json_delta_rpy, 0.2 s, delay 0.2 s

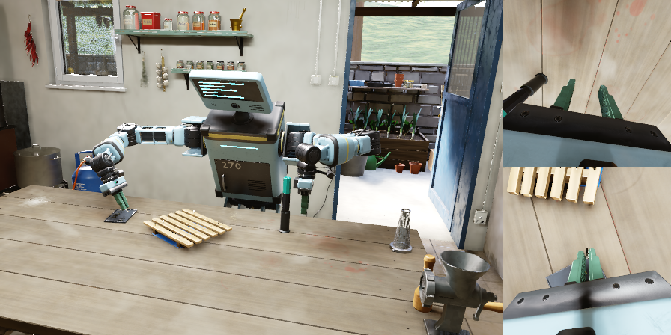R 412 -438 76, 2 48 -88, 99 -10 -3, 8. L 449 332 172, 0 0 -100, 100 0 0, 44. Base. Camera 1818 452 691, -94 -22 -26, -24 97 3

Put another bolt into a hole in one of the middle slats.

{"right": {"position": {"x": 0.1, "y": 29.7, "z": 4.1}, "rotation": {"roll": -7.8, "pitch": 1.3, "yaw": -0.6}, "grip": 0.00}}
